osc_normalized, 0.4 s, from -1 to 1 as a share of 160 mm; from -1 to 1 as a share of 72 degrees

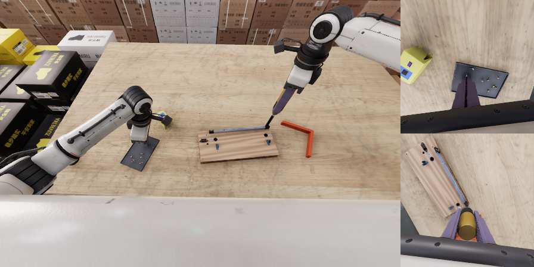R 522 -279 164, 0 0 -100, 87 -50 0, 34. L 438 232 17, -1 21 -98, -100 -2 0, 2. Base. Camera 138 1 593, 52 1 -86, 1 -100 0

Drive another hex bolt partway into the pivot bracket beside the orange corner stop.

[0.000, 0.000, 0.000, 0.000, 0.000, 0.000, 0.62, 0.000, 0.000, 0.000, 0.000, 0.000, 0.000, 0.96, 0.000, 0.000, 0.000]
